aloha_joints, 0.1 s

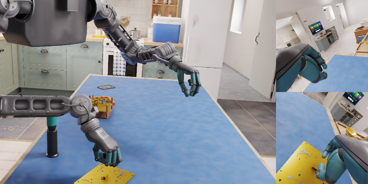R joints 5 37 -48 113 -2 -64 56, 417 -144 51, 0 0 -100, 100 5 0, 7, tips 17 31 106, 18 63 108, 6 44 74, -10 40 66. L joints 10 46 -23 120 24 -48 40, 553 203 262, 33 -26 -91, -92 11 -37, 7, tips 15 -36 124, 24 -57 125, 6 -58 125, -10 -40 66. Torso joints 609. Base. Camera 923 -827 567, -49 83 -28, 85 52 6
[0.168, 0.801, -0.403, 2.094, 0.425, -0.836, 0.693, 0.07, 0.015, -0.036, 0.124, 0.024, -0.057, 0.125, 0.006, -0.058, 0.125, -0.010, -0.040, 0.066, 0.082, 0.653, -0.836, 1.970, -0.041, -1.111, 0.980, 0.07, 0.017, 0.031, 0.106, 0.018, 0.063, 0.108, 0.006, 0.044, 0.074, -0.010, 0.040, 0.066, 0.609, 0.000, 0.000, 0.000]

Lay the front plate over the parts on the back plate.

[0.168, 0.802, -0.403, 2.094, 0.426, -0.836, 0.693, 0.07, 0.015, -0.036, 0.124, 0.024, -0.057, 0.125, 0.006, -0.058, 0.125, -0.010, -0.040, 0.066, 0.082, 0.652, -0.836, 1.967, -0.042, -1.109, 0.980, 0.07, 0.018, 0.032, 0.107, 0.018, 0.062, 0.108, 0.006, 0.044, 0.074, -0.010, 0.040, 0.065, 0.609, 0.000, 0.000, 0.000]
